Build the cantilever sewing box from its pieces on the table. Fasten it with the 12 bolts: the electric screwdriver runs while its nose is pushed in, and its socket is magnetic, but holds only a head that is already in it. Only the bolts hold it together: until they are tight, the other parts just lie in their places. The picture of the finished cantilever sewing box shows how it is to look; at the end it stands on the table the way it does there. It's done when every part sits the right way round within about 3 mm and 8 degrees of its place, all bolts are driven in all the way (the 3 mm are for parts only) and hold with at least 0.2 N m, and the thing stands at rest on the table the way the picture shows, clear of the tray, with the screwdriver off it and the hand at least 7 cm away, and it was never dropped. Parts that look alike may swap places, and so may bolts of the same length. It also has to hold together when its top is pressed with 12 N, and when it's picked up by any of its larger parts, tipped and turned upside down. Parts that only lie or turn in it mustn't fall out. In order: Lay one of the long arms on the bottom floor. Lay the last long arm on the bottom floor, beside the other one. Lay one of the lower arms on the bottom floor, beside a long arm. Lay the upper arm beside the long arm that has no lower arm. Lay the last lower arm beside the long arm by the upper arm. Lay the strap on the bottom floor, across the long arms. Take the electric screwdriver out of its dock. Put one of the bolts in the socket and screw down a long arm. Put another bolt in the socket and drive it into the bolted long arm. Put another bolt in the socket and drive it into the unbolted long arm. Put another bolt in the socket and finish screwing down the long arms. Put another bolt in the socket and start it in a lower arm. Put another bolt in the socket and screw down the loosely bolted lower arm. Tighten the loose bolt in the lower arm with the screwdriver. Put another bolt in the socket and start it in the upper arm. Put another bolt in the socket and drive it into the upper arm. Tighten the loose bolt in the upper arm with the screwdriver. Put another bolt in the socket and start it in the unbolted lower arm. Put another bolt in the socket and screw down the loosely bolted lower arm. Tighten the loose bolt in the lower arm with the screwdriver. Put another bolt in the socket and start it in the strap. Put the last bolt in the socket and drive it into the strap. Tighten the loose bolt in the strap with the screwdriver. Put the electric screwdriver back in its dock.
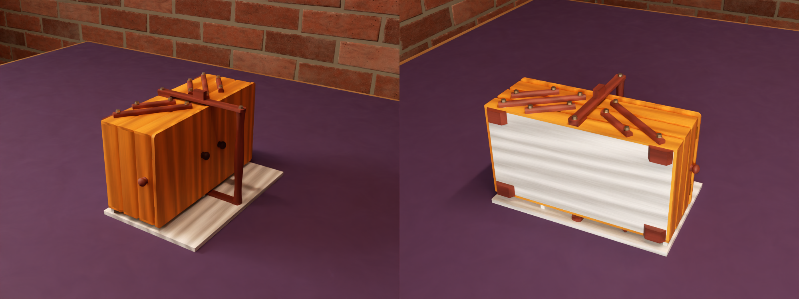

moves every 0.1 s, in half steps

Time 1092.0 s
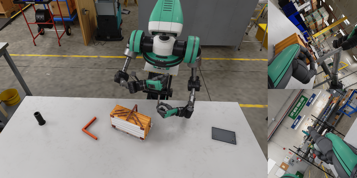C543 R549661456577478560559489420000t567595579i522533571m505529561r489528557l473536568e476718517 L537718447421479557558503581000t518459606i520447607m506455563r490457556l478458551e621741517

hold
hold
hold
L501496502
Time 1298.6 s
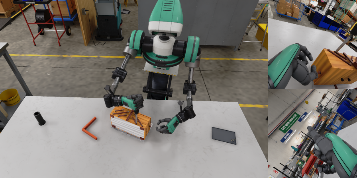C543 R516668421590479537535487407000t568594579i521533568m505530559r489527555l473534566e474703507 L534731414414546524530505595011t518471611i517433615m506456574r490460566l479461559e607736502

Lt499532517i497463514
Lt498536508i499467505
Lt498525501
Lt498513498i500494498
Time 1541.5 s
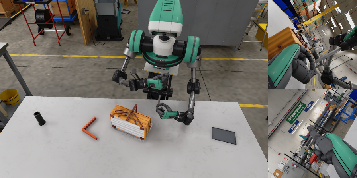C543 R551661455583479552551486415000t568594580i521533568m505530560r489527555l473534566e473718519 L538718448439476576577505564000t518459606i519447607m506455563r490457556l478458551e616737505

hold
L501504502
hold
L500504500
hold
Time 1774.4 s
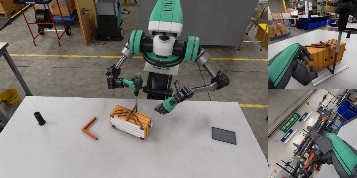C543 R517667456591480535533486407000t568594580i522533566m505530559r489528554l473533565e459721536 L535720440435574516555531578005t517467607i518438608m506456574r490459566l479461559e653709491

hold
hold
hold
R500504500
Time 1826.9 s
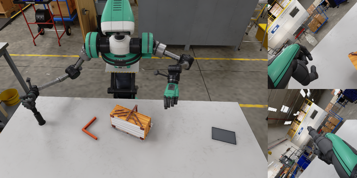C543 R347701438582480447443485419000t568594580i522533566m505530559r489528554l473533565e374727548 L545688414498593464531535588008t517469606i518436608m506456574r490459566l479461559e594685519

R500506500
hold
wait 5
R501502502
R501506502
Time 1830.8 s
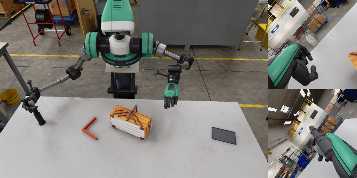C543 R347705438582479447443485419000t563600576i524613618m505591630r489555616l471556600e375728547 L545688414498593464531535588008t517469606i518436608m506456574r490459566l479461559e594685519

Rt493504499m499560474r494584487l490562491
Rt496502499i501509492m499518485
Ri500506494m500508492r499510492l499508493
Rt499500500r499507493l499506494
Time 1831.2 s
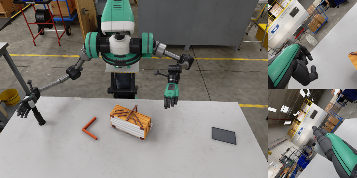C543 R347705438582479446443485419028t555604575i527642599m504652604r483639603l461618590e375728547 L545688414498593464531535588008t517469606i518436608m506456574r490459566l479461559e594685519

Rr500506494l499505495
R492500502t501500500
R480498503
R465498505l500501498
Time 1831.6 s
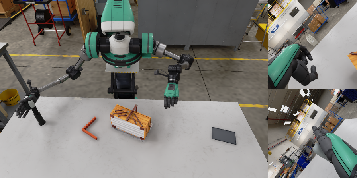C543 R345705438582479446443486419030t556604575i527643597m505653602r483645597l460623585e374727547 L545688414498593464531535588008t517469606i518436608m506456574r490459566l479461559e594685519

R452498506
R445490506l500500499
R445476506l500499501
R454458505
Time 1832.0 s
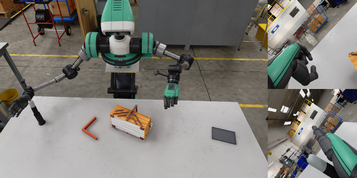C543 R334703439582479447443485419030t556604575i527643597m505653602r483645597l460623584e369722543 L545688414498593464531535588008t517469606i518436608m506456574r490459566l479461559e594685519

R463438504
R473436502
R485450502
R494472501
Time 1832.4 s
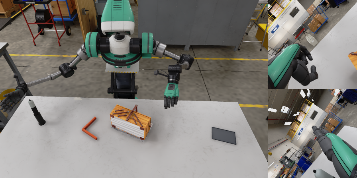C543 R328691440582479447444485419030t556604575i527643597m505653602r483645597l460622585e365716541 L545688414498593464531535588008t517469606i518436608m506456574r490459566l479461559e594685519

hold
hold
R500500500
hold
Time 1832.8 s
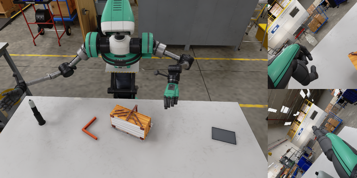C543 R328690440582479446443486419030t556604575i527643597m505653602r483645597l460622585e365716541 L545688414498593464531535588008t517469606i518436608m506456574r490459566l479461559e594685519

hold
hold
hold
hold
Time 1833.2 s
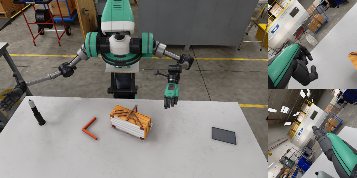C543 R328690440582479446443485419030t556604575i527643597m505653602r483645597l460622585e365716541 L545688414498593464531535588008t517469606i518436608m506456574r490459566l479461559e594685519

hold
hold
hold
hold
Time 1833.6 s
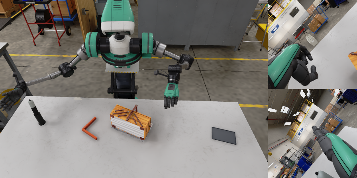C543 R328690440582479446443485419030t556604575i527643597m505653602r483645597l460622585e365716541 L545688414498593464531535588008t517469606i518436608m506456574r490459566l479461559e594685519

done
